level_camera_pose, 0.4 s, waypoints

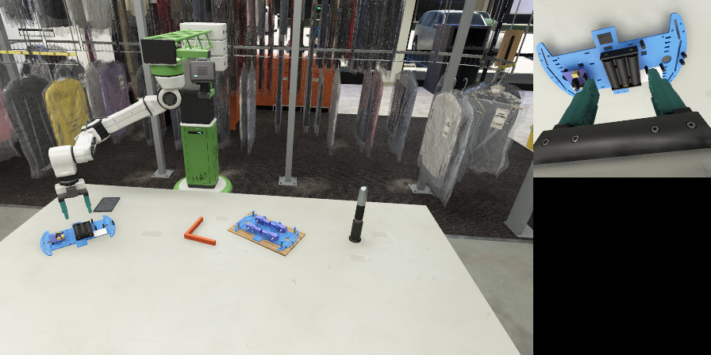R -711 717 1057, 8 99 -12, 84 0 54, 68. Base. Camera 810, 1 46 89, 100 -2 0
R322679514508599488584500554068 B500500500

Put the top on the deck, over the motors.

R323695513509599487584500555068
